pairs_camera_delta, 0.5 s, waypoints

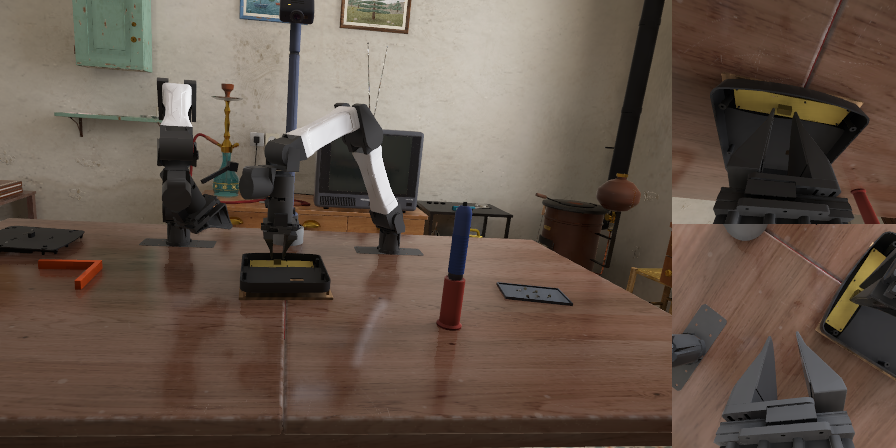R -274 -1 1150, 29 75 59, 79 16 -60, 31. L -141 73 1129, -6 98 17, 98 3 18, 24. Camera 386, 7 -97 -23

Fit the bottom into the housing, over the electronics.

R: position x=-24 y=+6 z=-20 rotation rx=-6.2 ry=-3.5 rz=-4.8 grip=-1 | L: position x=+3 y=-16 z=-2 rotation rx=+0.8 ry=+0.2 rz=-0.8
